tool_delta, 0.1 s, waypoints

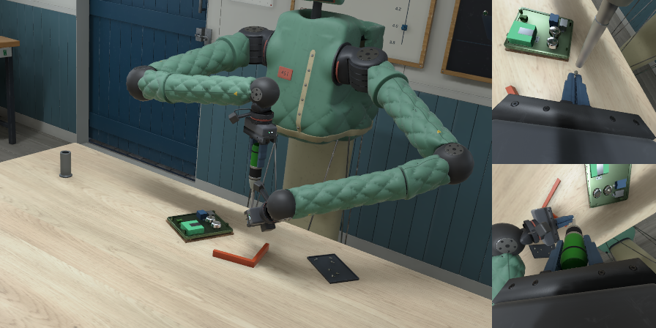R 90 618 1693, 0 100 0, -50 0 86, 36. L 97 816 1679, -33 63 70, 90 -1 44, 2. Base. Camera 898, 3 35 94, 100 -9 0

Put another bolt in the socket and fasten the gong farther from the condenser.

R500500508500500500490 L499500500500500500498 B500500500
